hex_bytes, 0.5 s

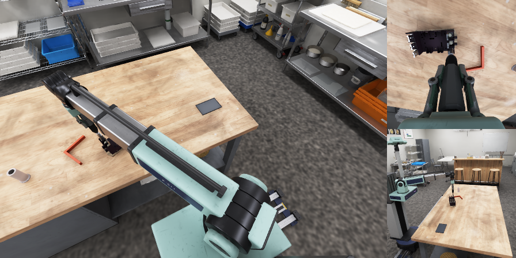R -480 661 506, -1 100 1, -68 0 -74, 29. Base. Camera 899, 0 82 58, 100 0 0

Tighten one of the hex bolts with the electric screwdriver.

7B97E2803800800800FF8800800800
